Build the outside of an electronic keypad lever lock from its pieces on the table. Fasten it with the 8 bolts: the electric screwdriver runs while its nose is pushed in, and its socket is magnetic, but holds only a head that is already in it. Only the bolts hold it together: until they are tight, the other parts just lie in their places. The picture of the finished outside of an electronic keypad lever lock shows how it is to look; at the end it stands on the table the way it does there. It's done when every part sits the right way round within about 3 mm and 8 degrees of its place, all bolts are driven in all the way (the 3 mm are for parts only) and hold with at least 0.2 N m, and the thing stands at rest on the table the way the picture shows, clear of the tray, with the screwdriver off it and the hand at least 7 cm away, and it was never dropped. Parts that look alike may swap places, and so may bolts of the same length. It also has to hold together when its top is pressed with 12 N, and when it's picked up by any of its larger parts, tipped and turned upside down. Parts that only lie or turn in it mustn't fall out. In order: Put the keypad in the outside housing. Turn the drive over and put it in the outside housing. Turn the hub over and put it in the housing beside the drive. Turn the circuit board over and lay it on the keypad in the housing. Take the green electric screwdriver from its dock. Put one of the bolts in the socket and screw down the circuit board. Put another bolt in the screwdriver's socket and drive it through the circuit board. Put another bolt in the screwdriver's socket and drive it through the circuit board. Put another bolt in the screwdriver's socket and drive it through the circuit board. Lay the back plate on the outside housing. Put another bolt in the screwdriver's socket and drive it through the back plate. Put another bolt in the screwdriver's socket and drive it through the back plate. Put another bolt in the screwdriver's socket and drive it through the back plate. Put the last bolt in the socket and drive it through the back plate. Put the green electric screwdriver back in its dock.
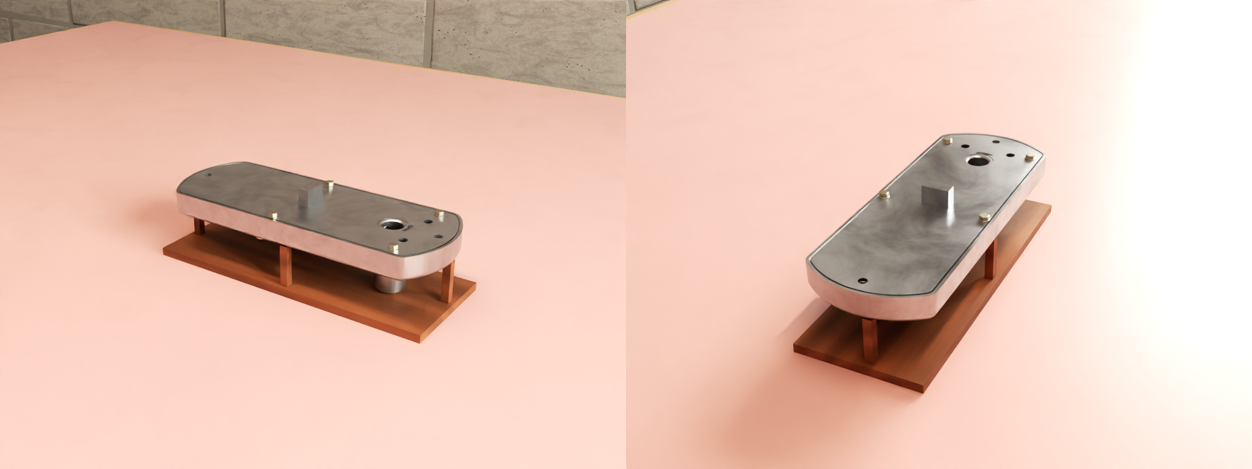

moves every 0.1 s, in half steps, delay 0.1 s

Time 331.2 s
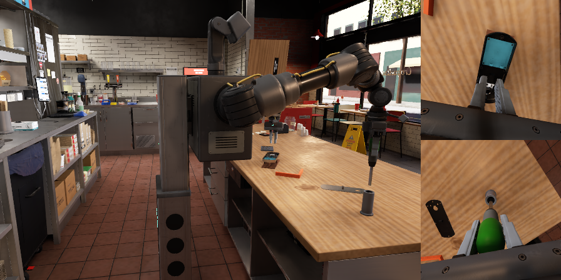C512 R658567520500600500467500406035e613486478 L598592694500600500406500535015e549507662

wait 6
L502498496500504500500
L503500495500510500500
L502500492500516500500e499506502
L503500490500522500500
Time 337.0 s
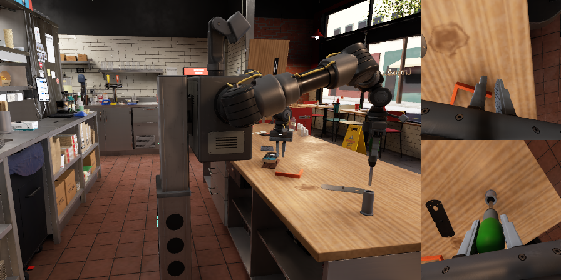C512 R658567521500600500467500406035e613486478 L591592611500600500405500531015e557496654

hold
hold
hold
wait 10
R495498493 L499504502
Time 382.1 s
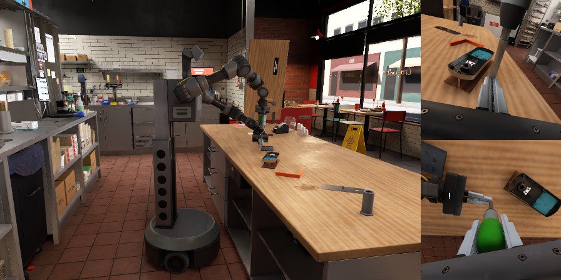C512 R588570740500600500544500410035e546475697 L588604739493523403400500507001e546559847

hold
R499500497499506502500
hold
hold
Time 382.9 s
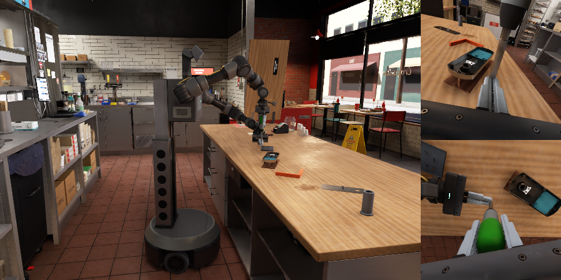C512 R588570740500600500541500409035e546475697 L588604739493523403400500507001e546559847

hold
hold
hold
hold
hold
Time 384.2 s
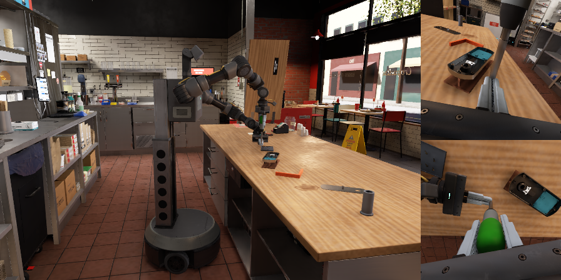C512 R588570740500600500541500409035e546475697 L588604739493523403400500507001e547559847

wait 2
L500500500500500500514
L500500500500500500510
hold
R500498500
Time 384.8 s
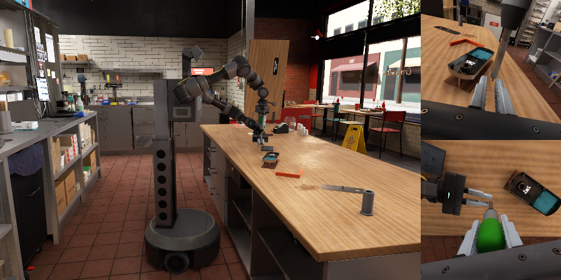C512 R587570739500600500541500409035e546475697 L588604740493523403400500507015e547559847

hold
hold
R500496500 L498498504
R498492499 L499494515
R498488495 L502492530501498503500
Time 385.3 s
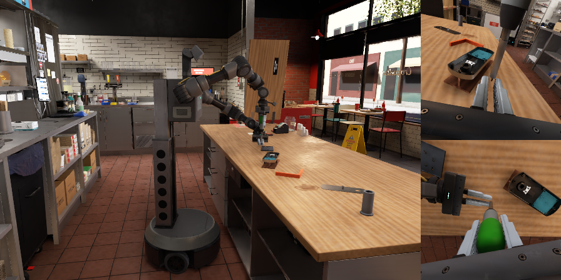C512 R588570739500600500541500409035e546475697 L588604740493523403400500507011e546559847

R500488488 L504490546504496509500
R500490479 L508494557512494520500
R501492469 L514498562518490533500
R502496462 L516502562526484548500
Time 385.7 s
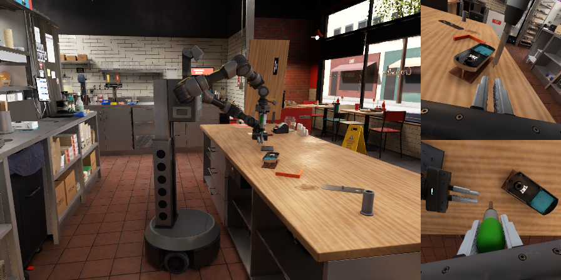C512 R588568737500600500541500409035e545474695 L589602749494527404401491504011e545556853

R503498458 L518508555532478559500
R502500460 L519508549536472563500
R503500458 L519512549538468564500
R504502459 L517510548536464563500
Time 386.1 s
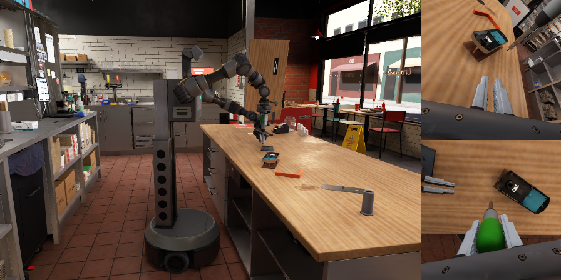C512 R588568729500600500541500409035e545473689 L593604760495545411413454482011e546550858

R503502458e504506459 L519512549537460561500
R503502458 L520512547536456559500
R504500459 L521510548538454555500
R504500459 L519512549537450552500
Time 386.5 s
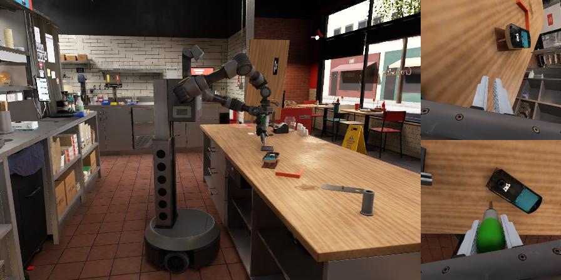C512 R589569720500600500541500409035e546473681 L596606770495563423448432448011e548544858

R502500462 L519510549537446550500
R501500462e503512458 L519510549536444547500
R503498461 L520508550535442544500
R503498456 L520510550536438543500
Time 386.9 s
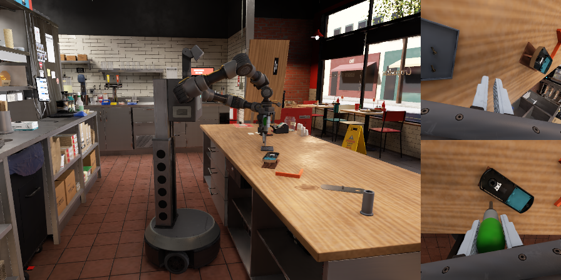C512 R590569713500600500541500409035e546474675 L600608780497579439496439421011e551539855

R503500456 L520510547536436538500
R502500460 L519510549536434534500
R503502458 L520508550536432529500e520472472
R503506458e499518461 L519508552536430526500e523458471
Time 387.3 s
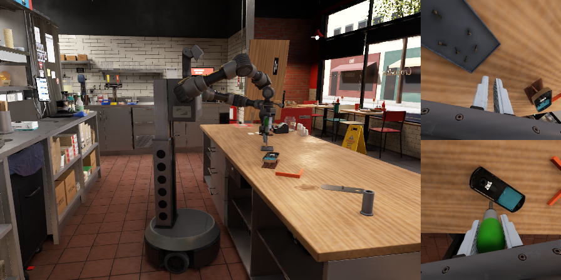C512 R590570704500600500541500409035e545475668 L604610790498591458546464419011e554536850

R502512462 L520506550534430521500e521454470
R502518471 L519506549533428518500e518458467
R503524479 L518508551533426514500e518464462
R500522488e503520486 L519512552531428510500e517470461
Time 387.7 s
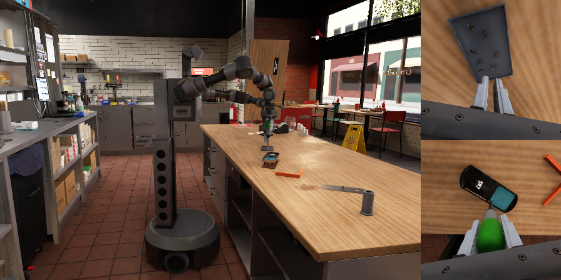C512 R591573697500600500541500409035e546478662 L608612800499598479583489446011e558528845

R500516496 L520516550529436505500
R498512499 L518524546524448502500
R500504500 L515526535518464501500
R499502502 L510528528509478500500
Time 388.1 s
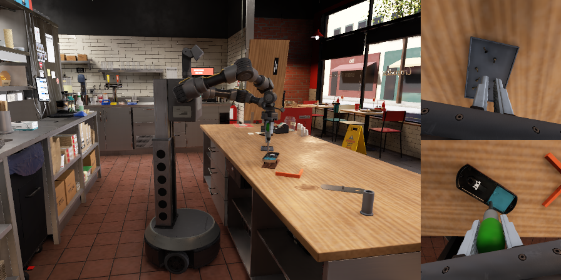C512 R591576696500600500541500409035e546481660 L612616809500600497599499483011e561525838

L505520516
L501514510
L499508502
L499506502
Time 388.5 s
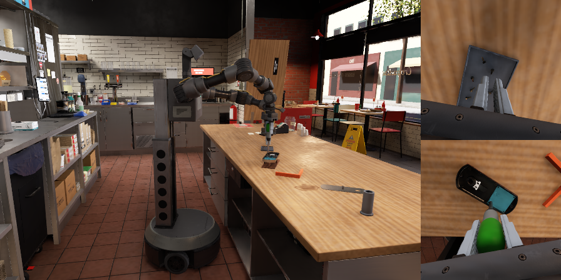C512 R591577696500600500541500409035e547482661 L613620812500600499599500490011e561528835

hold
hold
hold
hold
hold
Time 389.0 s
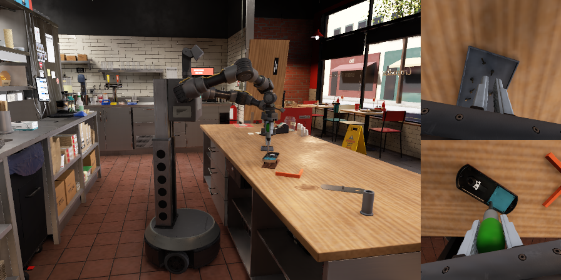C512 R591577696500600500541500409035e547482661 L613620813500600499599500489011e561528835

hold
hold
hold
hold
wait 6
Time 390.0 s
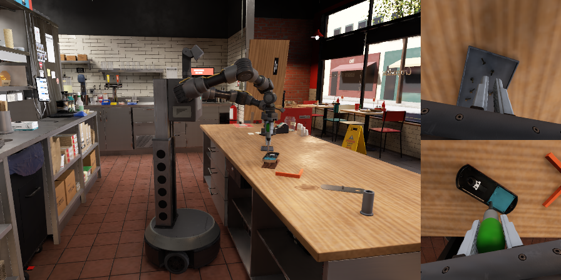C512 R591577696500600500541500409035e547482661 L613620813500600499599500489011e561528835

hold
hold
hold
hold
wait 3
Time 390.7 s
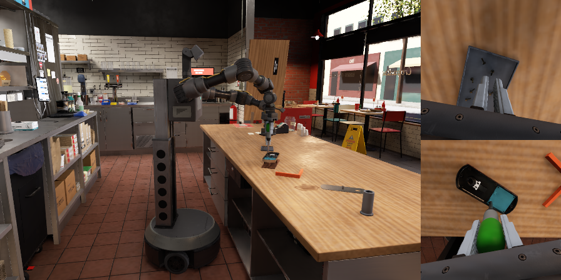C512 R591577696500600500541500409035e547482661 L613620813500600499599500489011e561528835

hold
hold
hold
hold
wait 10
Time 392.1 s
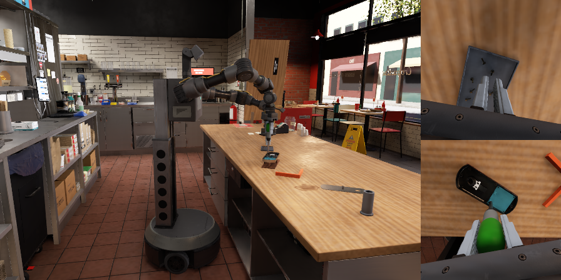C512 R591577696500600500541500409035e547482661 L613620813500600499599500489011e561528835

hold
hold
hold
hold
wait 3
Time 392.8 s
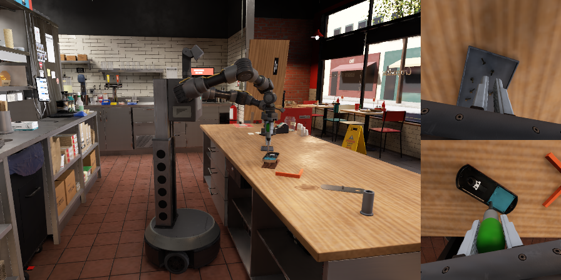C512 R591577696500600500541500409035e547482661 L613620813500600499599500489011e561528835

hold
hold
hold
hold
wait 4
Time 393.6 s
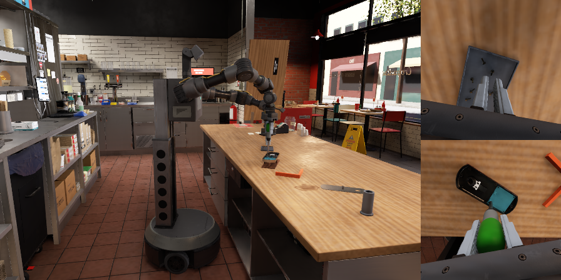C512 R591577696500600500541500409035e547482661 L613620813500600499599500489011e561528835

hold
hold
hold
hold
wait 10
